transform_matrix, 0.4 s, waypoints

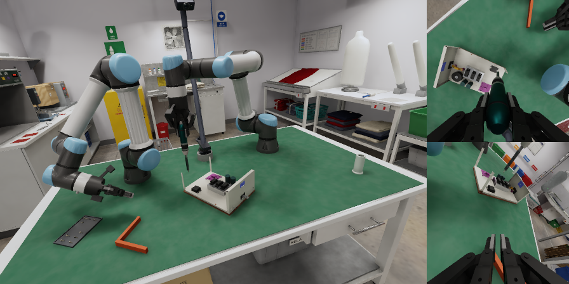R 388 -428 870, 16 87 -47, 79 17 59, 8. L 345 -160 1084, 0 -1 -100, -55 -84 1, 30. Camera 1167 -250 1360, -89 24 -38, 29 95 -8
right matrix: -0.592 0.790 0.161 0.388 0.466 0.173 0.868 -0.428 0.658 0.589 -0.470 0.870; gripper: 0.008
left matrix: 0.837 -0.547 -0.001 0.345 -0.547 -0.837 -0.006 -0.160 0.003 0.006 -1.000 1.084; gripper: 0.030

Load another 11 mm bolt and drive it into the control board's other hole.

right matrix: -0.845 0.511 0.155 0.394 0.428 0.474 0.770 -0.465 0.320 0.717 -0.619 0.865; gripper: 0.010
left matrix: 0.837 -0.547 -0.001 0.315 -0.547 -0.837 -0.001 -0.067 0.000 0.002 -1.000 1.062; gripper: 0.020
